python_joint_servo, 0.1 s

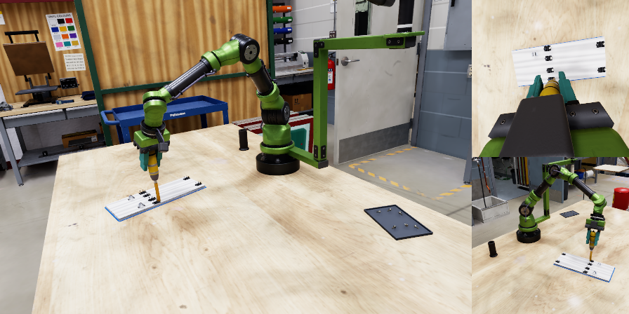R joints -37 36 -32 87 -27 69 69, 484 31 138, 13 -41 -90, -96 -29 0, 33. Camera 621 1013 473, -38 -86 -33, -90 43 -8
arm.servo_j([-0.645, 0.622, -0.559, 1.526, -0.477, 1.198, 1.211])
arm.gripper.move(0.033)

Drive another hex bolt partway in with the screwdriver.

arm.servo_j([-0.646, 0.625, -0.559, 1.531, -0.474, 1.188, 1.219])
arm.gripper.move(0.000)
